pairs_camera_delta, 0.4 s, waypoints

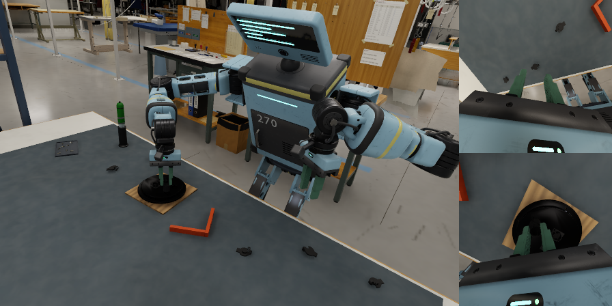R -240 108 1089, -5 94 34, -98 2 -19, 21. L 212 96 762, -9 88 47, -37 -47 80, 37. Base. Camera 1466, 10 -88 -47

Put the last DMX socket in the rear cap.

R: position x=+0 y=+7 z=+3 grip=-21 | L: position x=+0 y=+0 z=+0 | base forward=+0 left=+0 turn_left=+0.0
